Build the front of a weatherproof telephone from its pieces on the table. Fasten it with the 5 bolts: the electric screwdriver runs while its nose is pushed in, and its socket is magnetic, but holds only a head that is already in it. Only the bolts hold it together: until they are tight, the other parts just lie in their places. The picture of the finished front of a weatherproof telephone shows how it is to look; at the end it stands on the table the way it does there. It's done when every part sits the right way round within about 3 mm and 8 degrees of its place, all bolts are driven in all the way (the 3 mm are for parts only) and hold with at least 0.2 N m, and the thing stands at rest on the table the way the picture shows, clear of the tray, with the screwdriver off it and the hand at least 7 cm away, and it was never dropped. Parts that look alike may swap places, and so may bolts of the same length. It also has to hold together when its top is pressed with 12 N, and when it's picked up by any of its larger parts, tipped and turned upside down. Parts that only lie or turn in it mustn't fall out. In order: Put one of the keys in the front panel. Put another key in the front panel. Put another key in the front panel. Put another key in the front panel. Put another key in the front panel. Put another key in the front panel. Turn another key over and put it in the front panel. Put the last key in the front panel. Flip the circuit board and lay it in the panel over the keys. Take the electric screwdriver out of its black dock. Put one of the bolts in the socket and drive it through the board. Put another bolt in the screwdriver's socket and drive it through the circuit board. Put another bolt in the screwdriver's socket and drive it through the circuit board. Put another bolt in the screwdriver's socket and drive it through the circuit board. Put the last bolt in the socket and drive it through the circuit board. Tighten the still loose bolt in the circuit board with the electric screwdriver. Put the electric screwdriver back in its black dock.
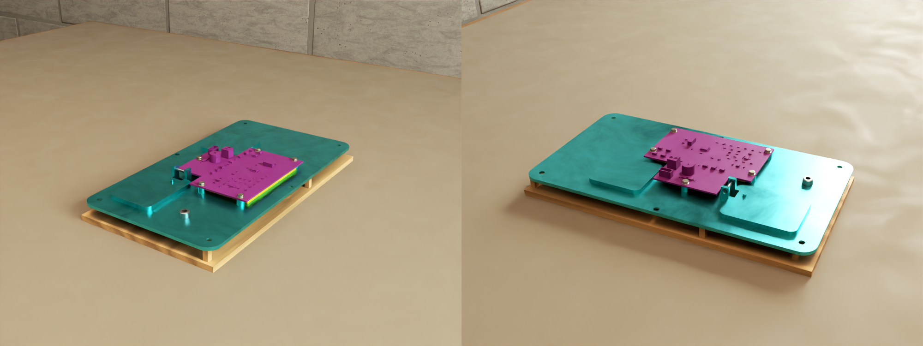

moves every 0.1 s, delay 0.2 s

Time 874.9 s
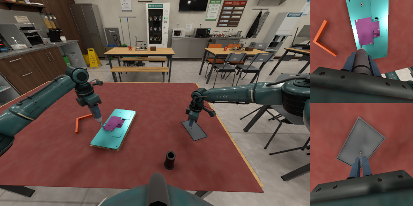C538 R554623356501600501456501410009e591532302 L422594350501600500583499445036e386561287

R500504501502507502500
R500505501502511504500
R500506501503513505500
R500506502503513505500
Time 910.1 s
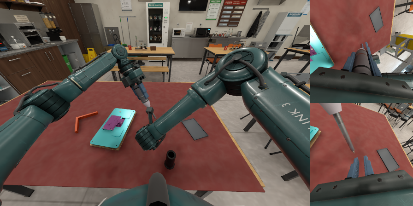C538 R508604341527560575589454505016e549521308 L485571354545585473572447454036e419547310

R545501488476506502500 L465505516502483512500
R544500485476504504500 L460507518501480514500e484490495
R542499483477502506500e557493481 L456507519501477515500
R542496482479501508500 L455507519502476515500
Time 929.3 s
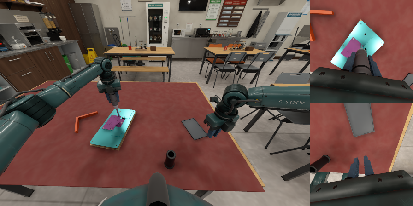C538 R563599320501600501596499527016e619522275 L439592374501600500596499529036e409549306

L499507501
hold
L499508500
hold
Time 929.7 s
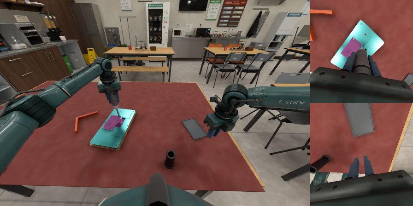C538 R563599321501600501596499527016e619522275 L439592374501600500596499529036e409549306

hold
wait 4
Le511527500
hold
R500501501
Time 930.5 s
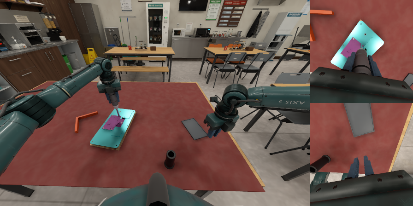C538 R563599321501600501596499527016e619522275 L439592374501600500596499528036e411553307

hold
hold
hold
hold
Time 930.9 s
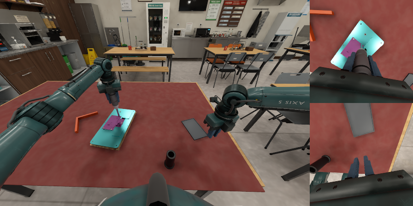C538 R563599321501600501596499527016e619522275 L439592374501600500596499529036e412556307

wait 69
L499507501
L499505500
L499502500
L499499500
L497495500
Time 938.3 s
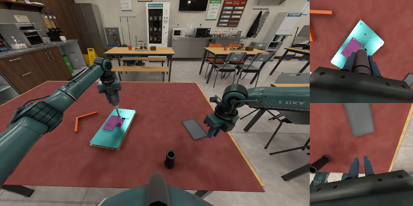C538 R563599320501600501596499527016e619522275 L439592374501600500596499529036e412555306

L495491501
L489485502
L484481502
L483486502
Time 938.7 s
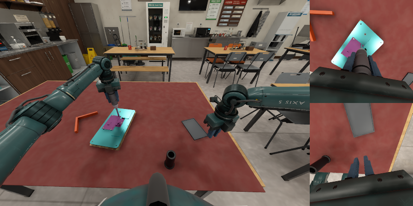C538 R563599320501600501596499527016e619522275 L438591373502600499596498529036e412555306

L482490503
L485492503
L488495502
L493497501
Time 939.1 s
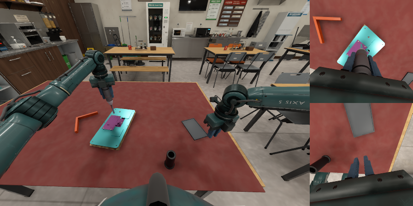C538 R563599320501600501596499527016e619522275 L430584375501600500596499528036e410551306

hold
hold
hold
hold
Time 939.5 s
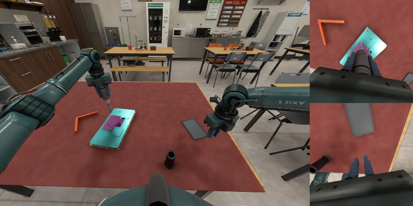C538 R563599320501600501596499527016e619522275 L427583376501600500596499529036e409549306

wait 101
L500499500
L499501500
L499504500
L499507500
L499508500
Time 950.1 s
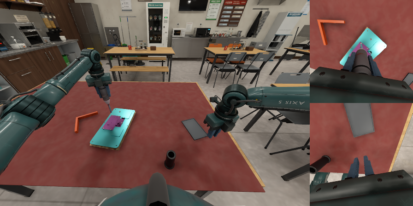C538 R563599320501600501596499527016e619522275 L427585376501600500596499529036e409550306

L499507500
L499505499
L500502499
hold
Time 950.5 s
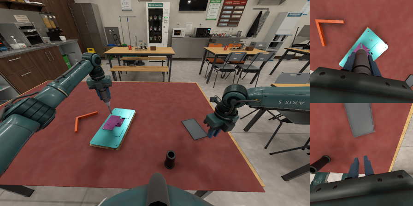C538 R563599320501600501596499527016e619522275 L426588376501600500596499529036e409552305

hold
L500499500
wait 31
L500500500
L500503500
L501506500
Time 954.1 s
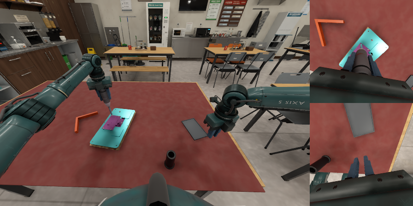C538 R563599320501600501596499527016e619522275 L426589376501600500596499529036e409552305

L501506500
L500505500
L500508500
hold
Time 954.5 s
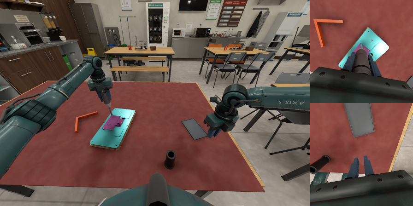C538 R563599321501600501596499527016e619522275 L426590376501600500596499529036e409553305

L500506500
L500505500
L500506500
hold
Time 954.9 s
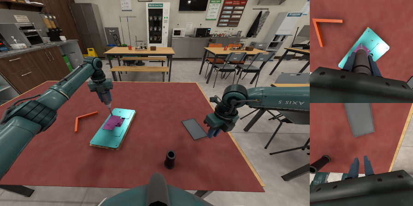C538 R563599320501600501596499527016e619522275 L426591376501600500596499529036e409554305

L500506500
L500507500
hold
hold
